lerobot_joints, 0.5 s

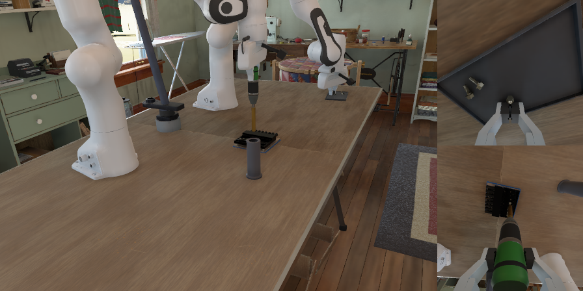R joints 29 -8 13 140 2 47 33, 407 -44 1013, 0 0 -100, 14 -99 0, 35. L joints -26 35 -10 124 14 23 -68, 500 696 777, 0 0 -100, -37 -93 0, 3. Camera 875 -1063 1251, -47 79 -39, 87 49 -6
{"right_j1.pos": 29.0, "right_j2.pos": -7.6, "right_j3.pos": 13.3, "right_j4.pos": 139.8, "right_j5.pos": 2.2, "right_j6.pos": 47.4, "right_j7.pos": 32.6, "right_grip.pos": 43, "left_j1.pos": -26.2, "left_j2.pos": 34.5, "left_j3.pos": -9.6, "left_j4.pos": 123.7, "left_j5.pos": 13.5, "left_j6.pos": 23.3, "left_j7.pos": -68.3, "left_grip.pos": 3}

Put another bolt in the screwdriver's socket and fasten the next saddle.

{"right_j1.pos": 29.0, "right_j2.pos": -7.7, "right_j3.pos": 13.3, "right_j4.pos": 139.7, "right_j5.pos": 2.2, "right_j6.pos": 47.6, "right_j7.pos": 32.5, "right_grip.pos": 31, "left_j1.pos": -30.3, "left_j2.pos": 23.4, "left_j3.pos": -4.6, "left_j4.pos": 128.9, "left_j5.pos": 16.1, "left_j6.pos": 33.0, "left_j7.pos": -76.9, "left_grip.pos": 0}
